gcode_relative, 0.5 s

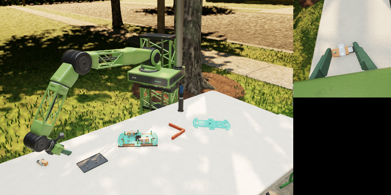R 879 -115 785, -72 -3 -70, 14 97 -18, 62. Base. Camera 1662 894 1641, -79 -46 -41, -49 87 -2

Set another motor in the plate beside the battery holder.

G91 G1 X0.3 Y0.4 Z13.9 A-2.4 B-0.5 C-2.2 S48.5
